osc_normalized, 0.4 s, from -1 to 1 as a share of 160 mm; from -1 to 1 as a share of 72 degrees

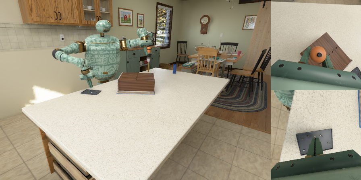R 555 -194 812, -2 23 -97, 46 86 20, 2. L 594 331 1073, 51 12 -85, 23 -97 0, 35. Base. Camera 1854 -268 1240, -88 33 -35, 35 94 0

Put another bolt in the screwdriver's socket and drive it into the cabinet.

[-0.137, 0.512, 0.133, 0.329, 0.183, -0.329, 0.93, -0.153, -0.569, 0.004, 0.001, 0.001, -0.276, 1.00, 0.000, 0.000, 0.000]
